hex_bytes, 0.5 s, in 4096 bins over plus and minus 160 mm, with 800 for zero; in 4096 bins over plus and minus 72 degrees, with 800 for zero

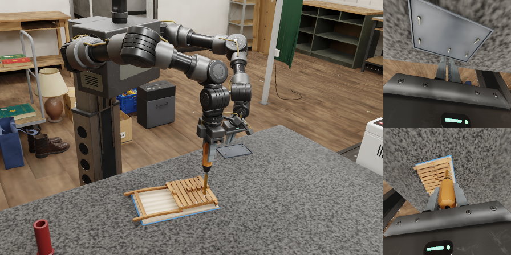R 87 614 1035, -3 100 -1, 36 0 -93, 31. L 217 789 1471, -15 95 27, -88 0 -47, 7. Base. Camera 829, 2 44 90, 100 -5 0

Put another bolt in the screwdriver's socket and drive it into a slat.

85589D85D800800800FFF8807F58D2800800800EC4800800800
